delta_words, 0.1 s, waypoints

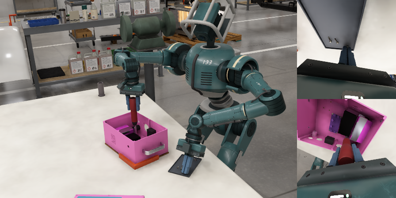R -102 645 1490, 0 100 -1, -94 0 35, 34. L 113 813 1204, -29 89 -35, 77 0 -64, 2. Base. Camera 833, -2 38 93, 100 5 0

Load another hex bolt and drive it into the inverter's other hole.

R right 0 tipnear 1 close 34 L right 2 down 1 away 7 close 2 B500499500
